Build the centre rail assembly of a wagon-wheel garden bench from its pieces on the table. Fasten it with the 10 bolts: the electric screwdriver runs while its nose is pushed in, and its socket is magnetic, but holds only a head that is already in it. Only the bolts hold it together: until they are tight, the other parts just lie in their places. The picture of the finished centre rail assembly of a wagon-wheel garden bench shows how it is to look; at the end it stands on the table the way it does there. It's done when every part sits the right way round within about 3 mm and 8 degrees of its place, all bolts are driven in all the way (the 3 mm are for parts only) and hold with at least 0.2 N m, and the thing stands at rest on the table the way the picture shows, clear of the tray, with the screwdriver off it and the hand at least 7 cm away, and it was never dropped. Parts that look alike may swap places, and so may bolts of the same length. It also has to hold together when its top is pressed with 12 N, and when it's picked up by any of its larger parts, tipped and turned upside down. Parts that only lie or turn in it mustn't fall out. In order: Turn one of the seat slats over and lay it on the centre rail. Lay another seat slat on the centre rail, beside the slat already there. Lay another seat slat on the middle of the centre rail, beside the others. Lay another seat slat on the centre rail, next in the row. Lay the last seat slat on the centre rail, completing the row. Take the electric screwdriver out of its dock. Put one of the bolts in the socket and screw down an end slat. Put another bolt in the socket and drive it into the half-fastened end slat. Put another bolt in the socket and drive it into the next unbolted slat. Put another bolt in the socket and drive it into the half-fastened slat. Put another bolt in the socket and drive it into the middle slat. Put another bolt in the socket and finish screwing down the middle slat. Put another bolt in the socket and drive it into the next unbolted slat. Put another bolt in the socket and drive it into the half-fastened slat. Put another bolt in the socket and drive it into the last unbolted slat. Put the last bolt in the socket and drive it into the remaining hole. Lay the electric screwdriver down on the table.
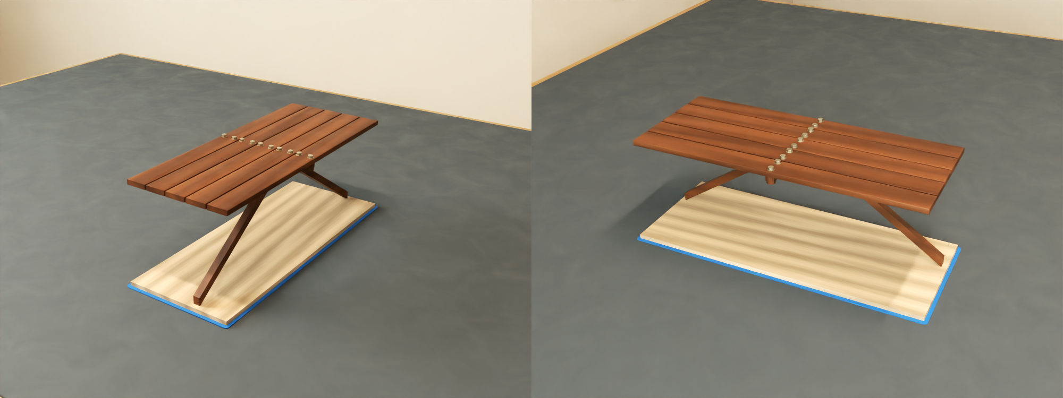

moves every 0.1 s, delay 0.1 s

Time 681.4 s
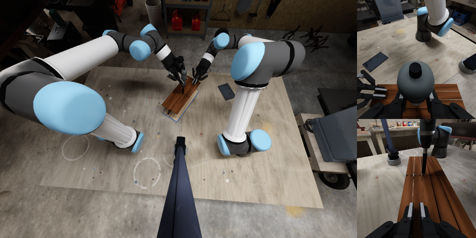C568 R530675393451549428417500556010 L508643370561568459444501417031

R503495505500500500500
R506489509
R509485512
R512485513501497501500
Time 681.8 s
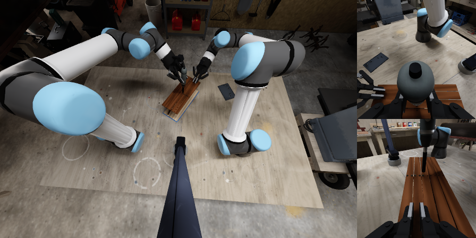C568 R532672395451549428417500556010 L508641371561568459444501417031

R515487511502494503500
R516493506504490504500
R516500500505487505500
R516505497506485506500
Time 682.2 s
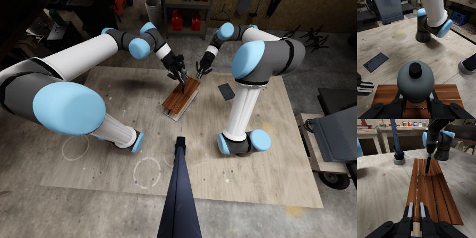C568 R538667399456551426412493547010 L508641371561568459444501417031

R516507496506484506500
R516506496506484506500
R516506495507484506500
R516506495507484506500
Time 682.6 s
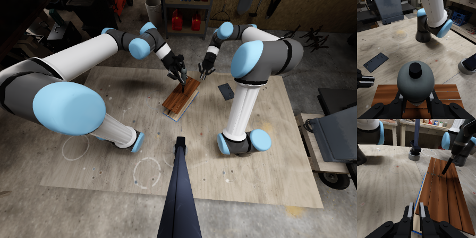C568 R544670397468554422405483527010 L508641371561568459444501417031

R515506496507484506500
R515506496507484506500
R516505496507484506500
R516506496507484506500
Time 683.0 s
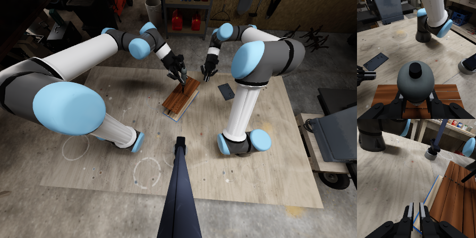C568 R551672395480559422404471502010 L508641371561568459444501417031

R516506496507484506500
R516506496507484506500
R516506496507484506500
R515506497507484506500
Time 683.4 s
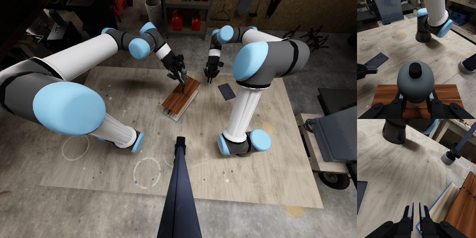C568 R558675394492566425410463477010 L508641371561568459444501417031

R516506496507484506500
R516506496507484506500
R516506497507484506500
R516505497508484506500
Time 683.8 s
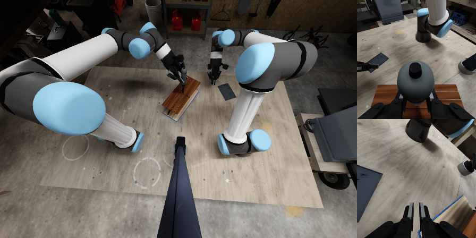C568 R565678392502573432422458453010 L508641371561568459444501417031

R515505496508485506500
R515506496507485506500
R515506497507484505500
R516506497508484505500
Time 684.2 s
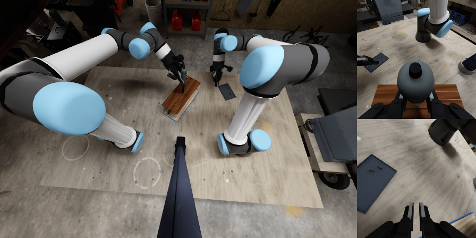C568 R573681390511581442443458430010 L508641371561568459444501417031

R515505497508485506500
R516506496507485507500
R515506496507484506500
R515506496507484506500
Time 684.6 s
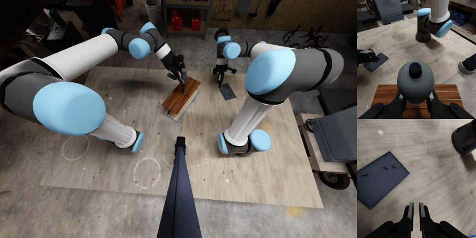C568 R579683389514587453462461416010 L508641371561568459444501417031

R515505497508484506500
R516506497508484506500
R515506497507485506500
R515506497507485506500
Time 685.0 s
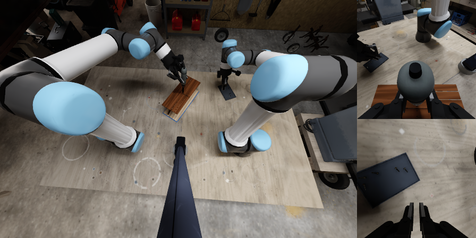C568 R587686387515593468490469405010 L508641371561568459444501417031

R515505497507484506500
R515505496507484506500
R514506496507485506500
R515506496508484506500
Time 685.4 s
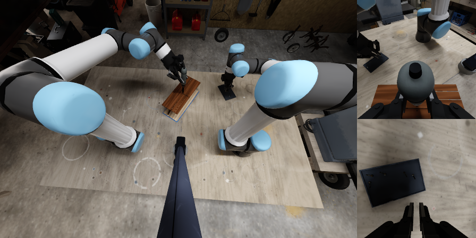C568 R593689386512597481515479403010 L508641371561568459444501417031

R515506497508484507500
R515506497507485506500
R514506497506486506500
R512507497506487505500
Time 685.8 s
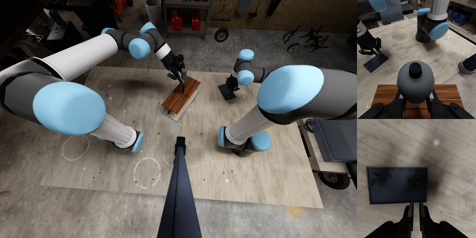C568 R600691384505600493539492408010 L508641371561568459444501417031

R511509497506488505500
R507514498504492503500
R503520499
R501519499
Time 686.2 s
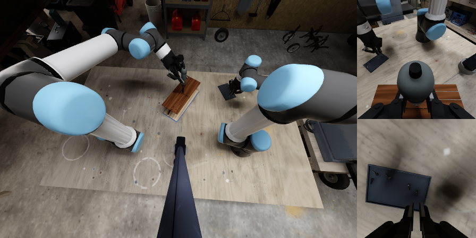C568 R604696383500600501552501415010 L508641371561568459444501417031

R500514499500500500500
R500507501
hold
hold
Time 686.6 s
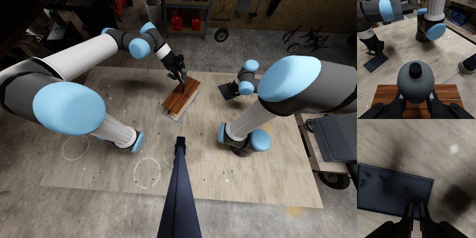C568 R604702383500600500552501415010 L508641371561568459444501417031

hold
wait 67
R500502499500498500500
R500503499500497500500
R500504500500497500500
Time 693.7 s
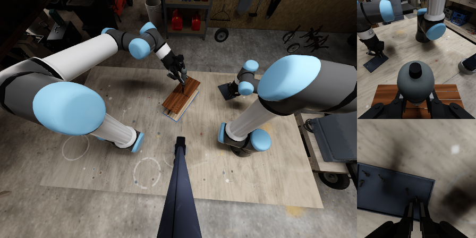C568 R604702383500600501554501416010 L508641371561568459444501417031

R500505500500497500500
R500507499
R501506500
R501505500
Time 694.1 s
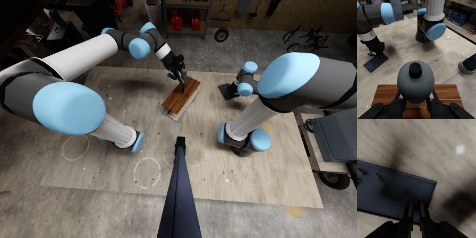C568 R604705383500600500556501417010 L508641371561568459444501417031

R500503500
hold
R500500500500500500490
R500500500
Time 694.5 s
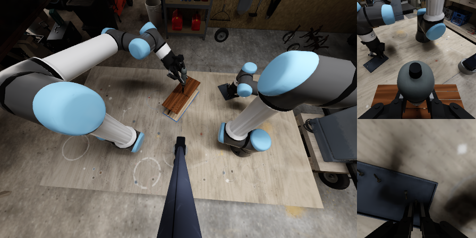C568 R604706383500600500556501417001 L508641371561568459444501417031

hold
hold
hold
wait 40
R500498500
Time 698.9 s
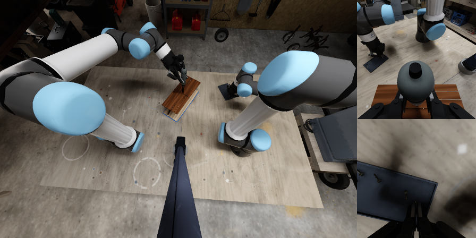C568 R604706383500600500556501417002 L508641371561568459444501417031

R500493500 L500499500
R500487500
R500481500
R500475500 L500496500
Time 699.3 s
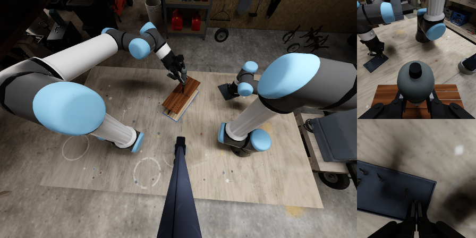C568 R604702383500600501556501417002 L508641371561568459444501417031

R499468499 L500492500
R497464501496505497500 L506491501500499500500
R496464503491513493500 L514492503500498500500
R494472505486520490500 L523492506500497500500
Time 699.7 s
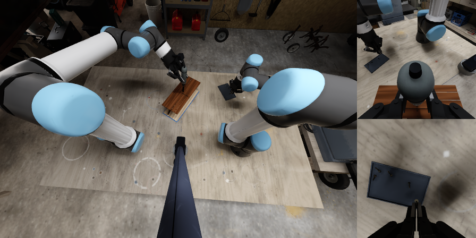C568 R603688383503600498552496415002 L510639371561568460444501417031

R493484506482525487500 L529492509500496500500
R493493506480527486500 L535491511500495499500
R492496506480527486500 L540491513500494499500
R492496506480528486500 L543490514500493499500
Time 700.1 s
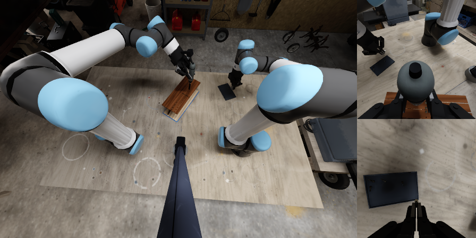C568 R600681385515594470515468407002 L524635375563569463449500414031

R492496506480528486500 L545490514500493499500
R492496506480527486500 L546490514501493498500
R491496506480527486500 L547491514500492498500
R491496506480528486500 L547491514500492499500
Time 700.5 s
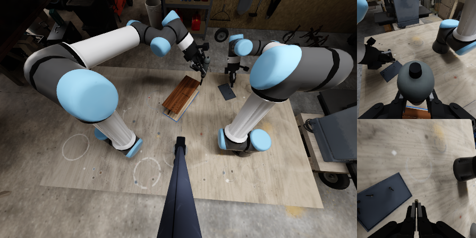C568 R597679388515578439470445422002 L543631381566569469458501409031

R491496507480529486500 L546490514500493499500
R490497507480529486500 L541492513501494498500
R490497507479529486500 L536496513501495498500
R490497507480528486500 L528501512500496499500
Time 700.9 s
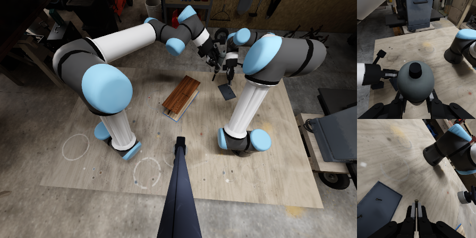C568 R592676391498557418432439460002 L562628386569568475466501406031

R490497507480528486500 L520506512
R490496508480528486500 L513508510
R490496508480529487500 L508507506
R490496508481529486500 L505504503
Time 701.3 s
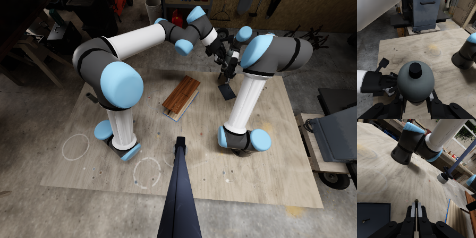C568 R588674394472535410413452508002 L571631391570568477468500405031

R490496508481529486500
R490496508481528486500
R491497509481528487500
R489498506484525488500
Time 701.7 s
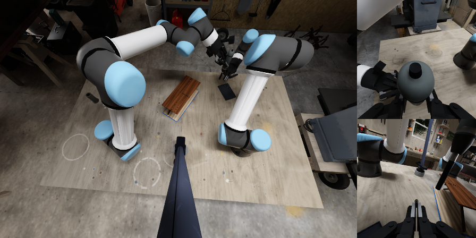C568 R584672398443520420418479553002 L572632391570568477468501405031

R486499501486522490500
R484501495491515493500
R483503490
R485503488499502499500
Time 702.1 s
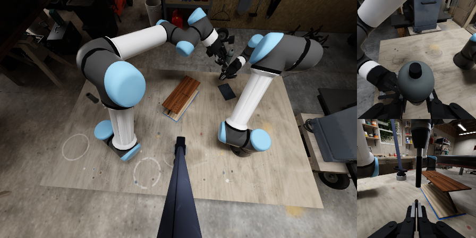C568 R579672398426516434433499574002 L572632391570568477468501405031

R489502491
R494501494
hold
hold
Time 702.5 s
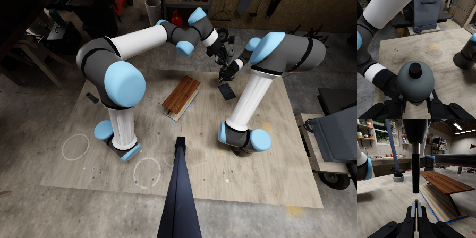C568 R574673394425515435435500576002 L572632391570568477468501405031

hold
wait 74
L500502501
L500506501
L500508501
